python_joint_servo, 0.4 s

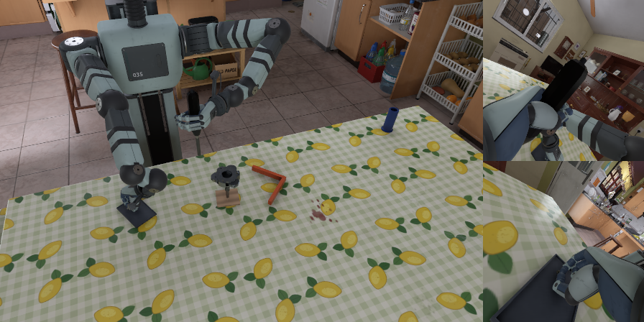R joints 87 -18 -29 35 -68 -85 -131, 490 -159 -1, 5 -21 -98, -84 -54 7, 0, tips 15 34 89, 16 45 91, 6 38 53, -8 36 47. L joints 117 54 39 122 -30 -2 -1, 471 42 306, -16 -99 -2, -99 16 1, 0, tips 12 -47 98, 18 -44 104, 3 -42 103, -11 -42 102. Torso joints 682. Base. Camera 1295 -63 882, -69 25 -68, 34 94 1
right.servo_j([1.512, -0.322, -0.499, 0.614, -1.188, -1.490, -2.293])
right.gripper.move(0.000)
right.move_thumb(0.015, 0.034, 0.089)
right.move_index(0.016, 0.045, 0.091)
right.move_middle(0.006, 0.038, 0.053)
right.move_ring(-0.008, 0.036, 0.047)
left.servo_j([2.049, 0.941, 0.675, 2.121, -0.532, -0.040, -0.021])
left.gripper.move(0.000)
left.move_thumb(0.012, -0.047, 0.098)
left.move_index(0.018, -0.044, 0.104)
left.move_middle(0.003, -0.042, 0.103)
left.move_ring(-0.011, -0.042, 0.102)
torso.move(0.682)
base.move(0.000, 0.000, 0.000)

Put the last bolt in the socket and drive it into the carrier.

right.servo_j([1.532, -0.330, -0.508, 0.636, -1.220, -1.478, -2.271])
right.move_thumb(0.016, 0.037, 0.088)
right.move_index(0.016, 0.043, 0.089)
right.move_middle(0.006, 0.037, 0.053)
left.servo_j([2.059, 0.943, 0.673, 2.125, -0.522, -0.037, -0.023])
left.move_thumb(0.022, -0.052, 0.097)
left.move_index(0.016, -0.036, 0.101)
left.move_middle(0.004, -0.041, 0.103)
left.move_ring(-0.010, -0.041, 0.102)
